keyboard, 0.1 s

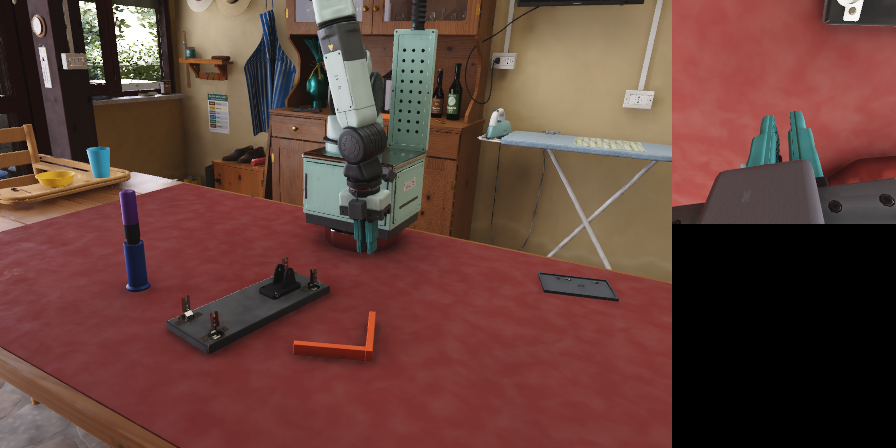R 75 384 969, 9 99 7, -88 4 47, 13. Camera 1240, 1 33 94, 100 -2 0

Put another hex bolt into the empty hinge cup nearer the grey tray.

> d22 f2 w1 q4
